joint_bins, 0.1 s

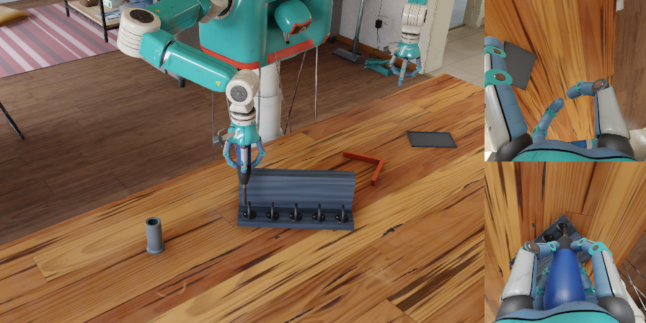R joints 44 88 -60 106 88 -71 -109, 387 -467 944, 0 1 -100, -75 66 1, 28, tips 0 -20 123, 20 0 122, 0 21 123, -22 0 122. L joints 87 77 -112 126 -99 55 -89, 343 328 931, 0 0 -100, -90 -43 0, 10, tips 0 12 111, 96 0 108, 0 -12 111, -93 0 111. Torso joints 522. Base. Camera 1240 -1269 1702, -62 57 -54, 68 73 0

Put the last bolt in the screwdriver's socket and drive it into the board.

126 126 127 127 125 131 128 27 128 128 128 128 128 128 128 128 128 128 128 128 128 128 128 128 128 128 128 21 128 128 128 128 128 128 128 128 128 128 128 128 128 128 128 128
